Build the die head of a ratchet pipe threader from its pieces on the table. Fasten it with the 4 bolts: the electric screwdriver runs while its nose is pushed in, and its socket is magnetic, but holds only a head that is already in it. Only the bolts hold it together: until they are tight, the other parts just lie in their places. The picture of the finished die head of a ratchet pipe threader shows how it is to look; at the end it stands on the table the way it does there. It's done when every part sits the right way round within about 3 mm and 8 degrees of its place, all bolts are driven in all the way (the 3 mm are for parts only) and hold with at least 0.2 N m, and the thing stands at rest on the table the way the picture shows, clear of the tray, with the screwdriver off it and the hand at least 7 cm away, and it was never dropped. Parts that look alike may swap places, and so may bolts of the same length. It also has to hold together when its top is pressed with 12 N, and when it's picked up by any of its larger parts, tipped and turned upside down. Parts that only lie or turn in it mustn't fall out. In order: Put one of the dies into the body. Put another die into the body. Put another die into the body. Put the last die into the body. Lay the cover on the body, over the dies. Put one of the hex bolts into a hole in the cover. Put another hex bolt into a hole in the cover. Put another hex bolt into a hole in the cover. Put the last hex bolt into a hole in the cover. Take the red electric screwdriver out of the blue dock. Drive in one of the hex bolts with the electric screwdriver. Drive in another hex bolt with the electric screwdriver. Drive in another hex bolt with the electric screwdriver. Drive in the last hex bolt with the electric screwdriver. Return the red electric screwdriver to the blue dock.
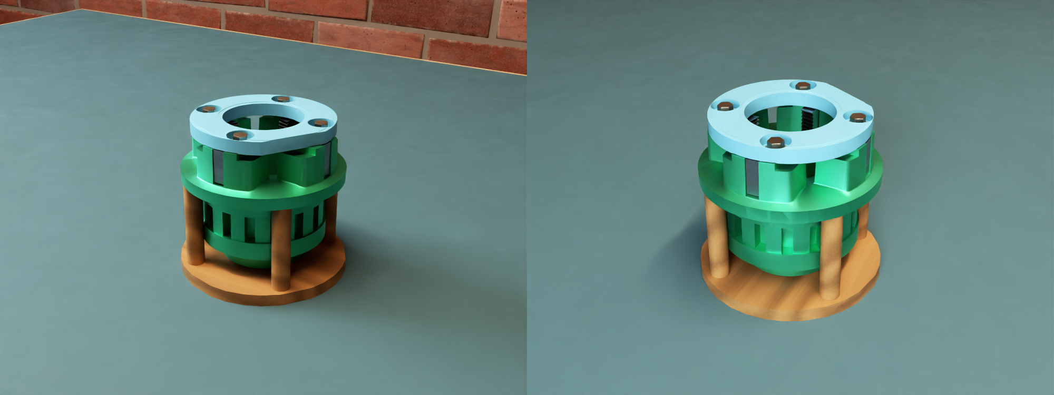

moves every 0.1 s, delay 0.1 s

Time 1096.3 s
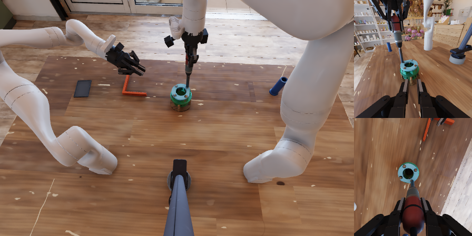C563 R515632383501600499482501598032e554533316 L462653391585536461456506410017e346598363

hold
hold
hold
hold
hold
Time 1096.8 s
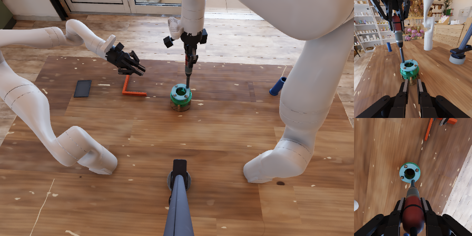C563 R514632383501600497482503598032e553534316 L462653391585536461456506410017e346598363

hold
hold
hold
hold
hold
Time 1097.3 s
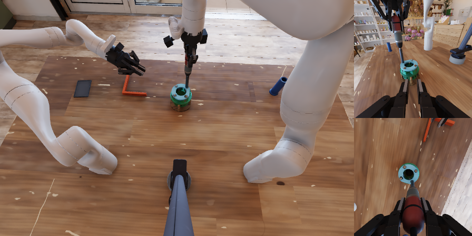C563 R514632384501600499482501598032e554534316 L462653391585536461456506410017e346598363

hold
hold
hold
hold
hold
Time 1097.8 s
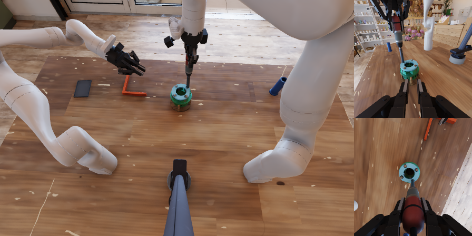C563 R514633383501600497482503598032e553534316 L462653391585536461456506410017e346598363

hold
hold
hold
hold
hold
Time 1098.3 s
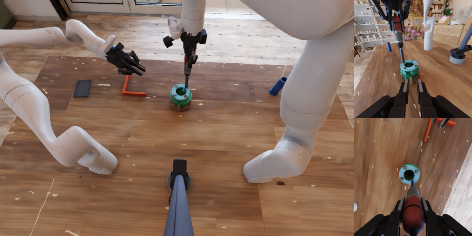C563 R514633383500600499482501598032e553534316 L462653391585536461456506410017e346598363

hold
hold
hold
hold
hold
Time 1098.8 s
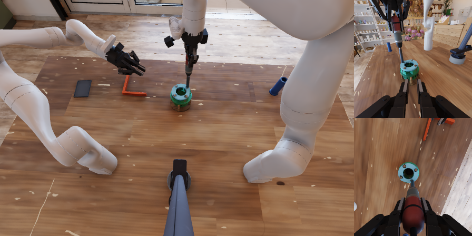C563 R515633383501600499482502598032e553533316 L462653391585536461456506410017e346598363

hold
hold
hold
hold
hold
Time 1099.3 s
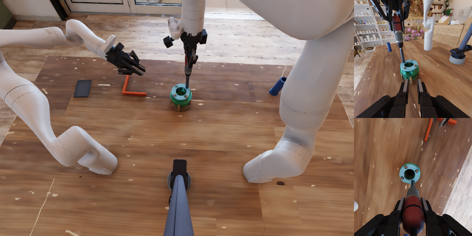C563 R514633383500600498482502598032e553534316 L462653391585536461456506410017e346598363

hold
hold
hold
hold
hold
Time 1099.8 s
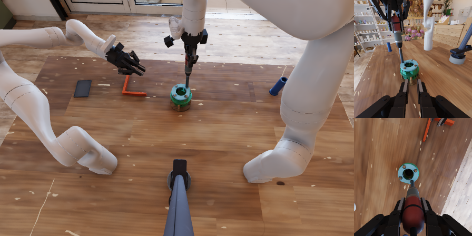C563 R515633384501600499482501598032e554533316 L462653391585536461456506410017e346598363

hold
hold
hold
hold
hold
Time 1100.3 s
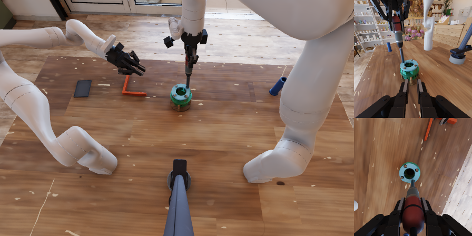C563 R514633383501600497482503598032e553534316 L462653391585536461456506410017e346598363

hold
hold
hold
hold
hold
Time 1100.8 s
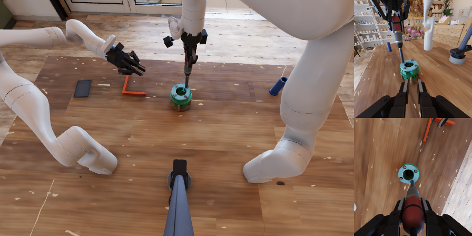C563 R514633384500600499482501598032e554533316 L462653391585536461456506410017e346598363

hold
hold
hold
hold
hold
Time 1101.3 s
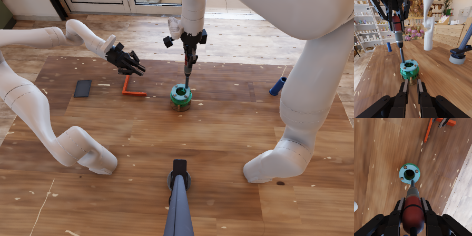C563 R514633383500600498482501598032e553534316 L462653391585536461456506410017e346598363

hold
hold
hold
hold
hold
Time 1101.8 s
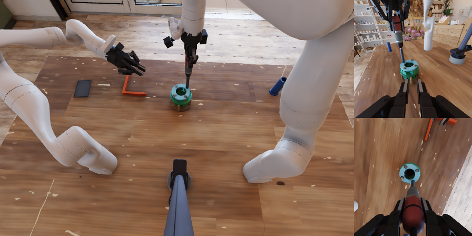C563 R514633383500600498482502598032e553534316 L462653391585536461456506410017e346598363

hold
hold
hold
hold
hold
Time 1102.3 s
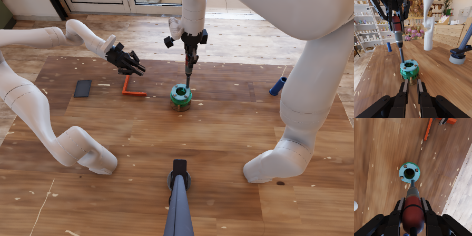C563 R514633383501600497482503598032e553534316 L462653391585536461456506410017e346598363

hold
hold
hold
hold
hold
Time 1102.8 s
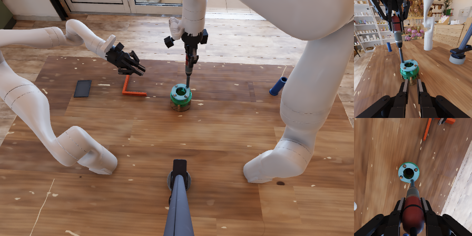C563 R515633383501600498482502598032e553533316 L462653391585536461456506410017e346598363

hold
hold
hold
hold
hold
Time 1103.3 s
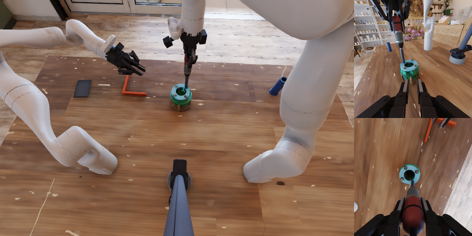C563 R513633383499600498482501598032e553534316 L462653391585536461456506410017e346598363

hold
R498507496
R500505501
R503502502
R501499499
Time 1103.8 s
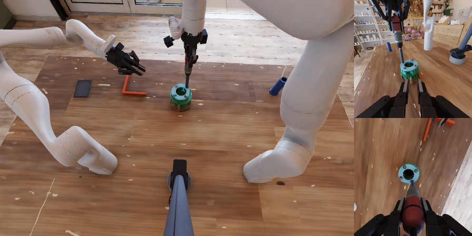C563 R515632384501600499482501598032e553534316 L462653391585536461456506410017e346598363

R498497499
R502494501
R500491499
R500490500
R500494500
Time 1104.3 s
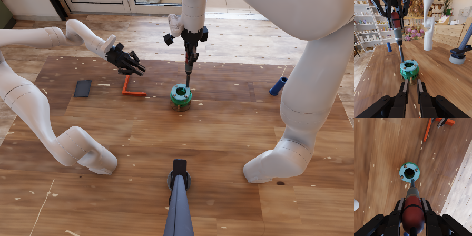C563 R514630383501600498482502598032e553533316 L462653391585536461456506410017e346598363

R500496500
hold
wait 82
R499500500
R499501500
R499503499
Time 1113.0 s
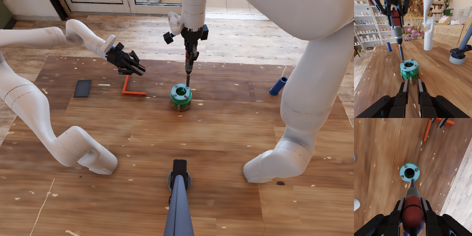C563 R514629383501600498482502598032e554533315 L462653391585536461456506410017e346598363

R499504498
R499504498
R500504499
R500504500
R500504501
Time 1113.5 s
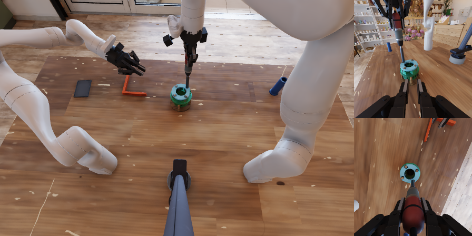C563 R514631382501600498482502598032e553533315 L462653391585536461456506410017e346598363

R500504502
R500505502
R500507501
R500507501
R501507500
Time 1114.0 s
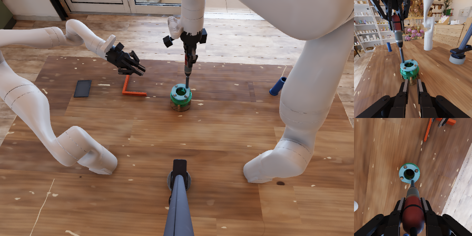C563 R514632383501600498482502598032e553534316 L462653391585536461456506410017e346598363

hold
hold
hold
R501507498
hold
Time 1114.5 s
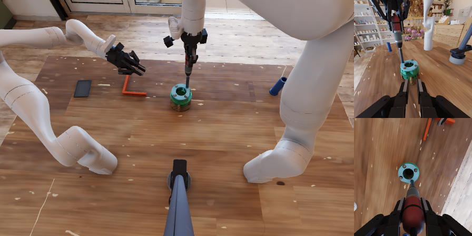C563 R514633383502600498482502598032e553534316 L462653391585536461456506410017e346598363

hold
R500504500
hold
hold
R500505500
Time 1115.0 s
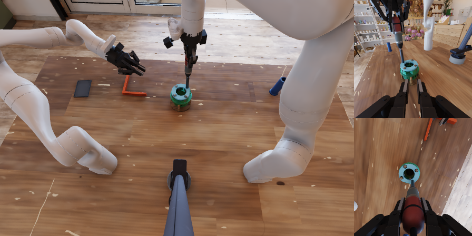C563 R514633383502600498482502598032e553534316 L462653391585536461456506410017e346598363

hold
hold
R500505500
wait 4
R499506500
hold
hold
hold
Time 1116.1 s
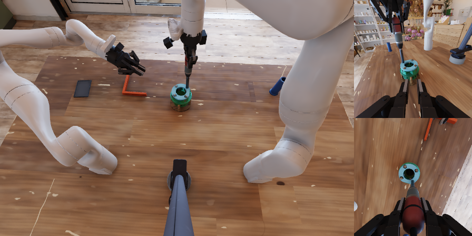C563 R514634383502600498482503598032e552534317 L462653391585536461456506410017e346598363

R500506500
hold
hold
hold
hold
hold
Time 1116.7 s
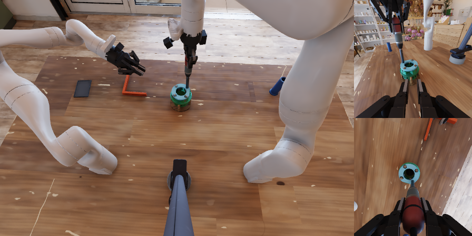C563 R514634383502600498482503598032e552534317 L462653391585536461456506410017e346598363

hold
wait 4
R499506499
R500506499
hold
hold
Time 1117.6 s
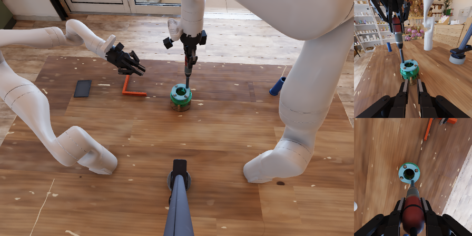C563 R514634383502600498482502598032e552534316 L462653391585536461456506410017e346598363

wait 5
R499506500
hold
hold
hold
hold
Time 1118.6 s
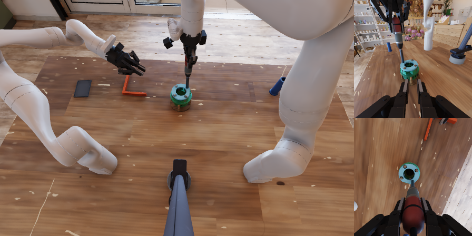C563 R514634383502600498482502598032e552534317 L462653391585536461456506410017e346598363

hold
hold
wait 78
R500503500
R501500500
R501496499
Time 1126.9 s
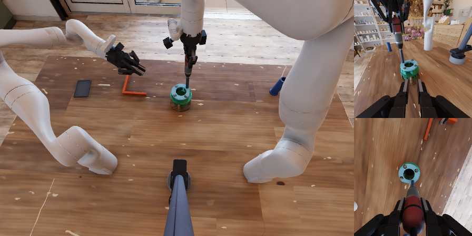C563 R514634383502600498482503598032e552534317 L462653391585536461456506410017e346598363

R500492498
R497488497
R492485494
R484489488
R477495481
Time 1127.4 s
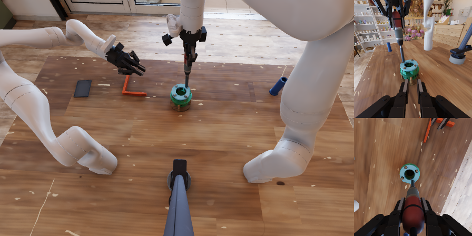C563 R513629382501600498482502598032e553533315 L462653391585536461456506410017e346598363

R472498479
R472501480
R480503485
R489503491
R497501498
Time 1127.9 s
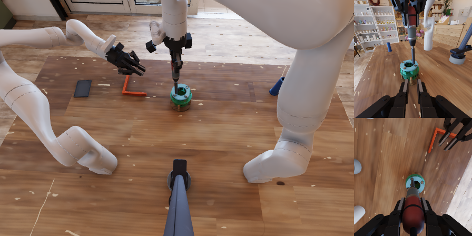C563 R500629372502600498482502598032e549534312 L462653391585535461456506410017e346598363

R499500499
R500500500
hold
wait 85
R500499501
R500500501
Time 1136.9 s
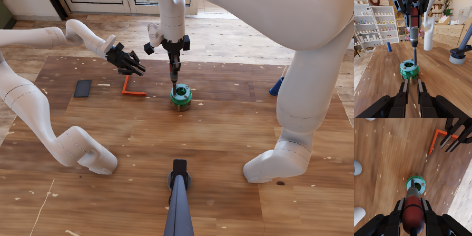C563 R499630372501600498482502598032e548534312 L462653391585536461456506410017e346598363

R500502501
R499503500
R500503500
R500504500
R500506500
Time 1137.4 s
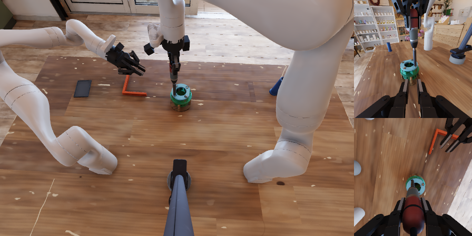C563 R499630372501600498482502598032e548534312 L462653391585536461456506410017e346598363

R500508499
R501509499
R501509499
R500510498
hold
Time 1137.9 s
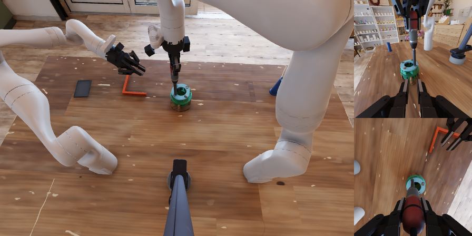C563 R499631372503600498482503598032e548534312 L462653391585536461456506410017e346598363

R500511500
hold
hold
R500507500
hold
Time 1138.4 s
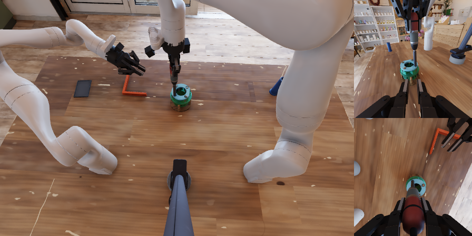C563 R499633372501600498482502598032e548534312 L462653391585536461456506410017e346598363

hold
R501507500
hold
hold
R500507501
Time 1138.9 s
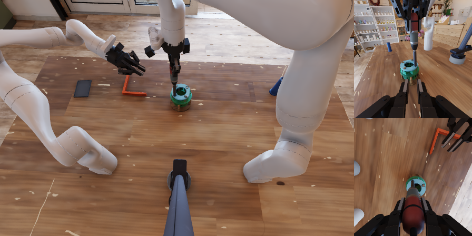C563 R499633372501600498482502598032e548534312 L462653391585536461456506410017e346598363

hold
R501507500
R501507500
R501508500
hold
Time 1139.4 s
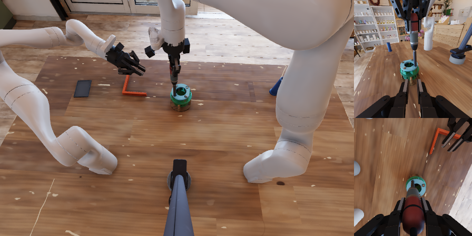C563 R499633372501600497482503598032e548534312 L462653391585536461456506410017e346598363

hold
hold
hold
hold
hold
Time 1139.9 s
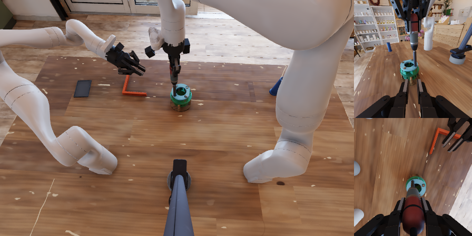C563 R499633372501600497482503598032e548534312 L462653391585536461456506410017e346598363

R501508500
hold
hold
hold
hold
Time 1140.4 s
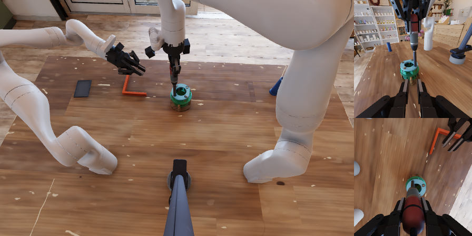C563 R499633372501600498482503598032e548534312 L462653391585536461456506410017e346598363

hold
hold
R500507500
hold
hold
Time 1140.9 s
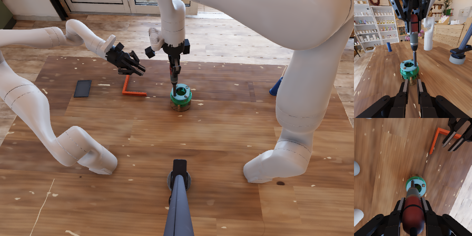C563 R499634372501600497482503598032e548535312 L462653391585536461456506410017e346598363

hold
hold
hold
hold
hold
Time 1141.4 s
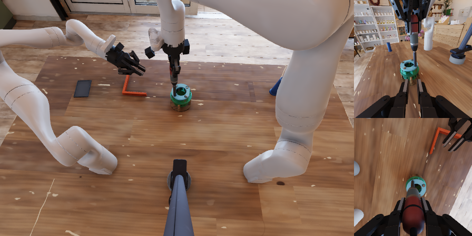C563 R499634372501600498482503598032e548535312 L462653391585536461456506410017e346598363

hold
hold
hold
hold
hold
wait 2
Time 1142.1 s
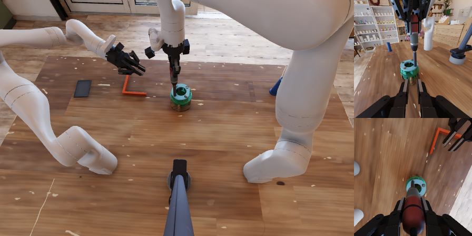C563 R499634372501600498482503598032e548535312 L462653391585536461456506410017e346598363

hold
hold
hold
hold
hold
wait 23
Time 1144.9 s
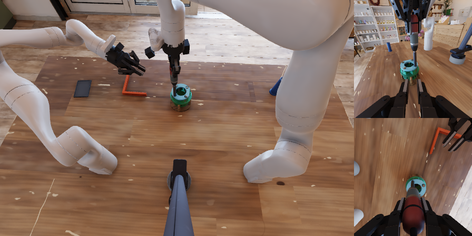C563 R499634372501600498482503598032e548535312 L462653391585536461456506410017e346598363

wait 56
R501506500
hold
hold
hold
hold
R500505500
R500502500
R500499500
R500496500
R500492501
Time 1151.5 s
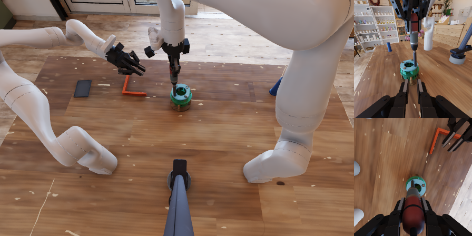C563 R499633372501600498482503598032e548535312 L462653391585536461456506410017e346598363

R500489502
R501486507
R502490515
R502494523
R503498527
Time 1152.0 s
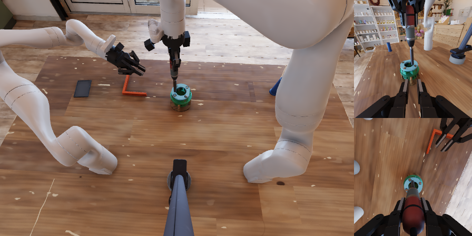C563 R499628376502600498482502598032e548535313 L462653391585536461456506410017e346598363

R503500525
R503503516
R500502508
R500501503
hold
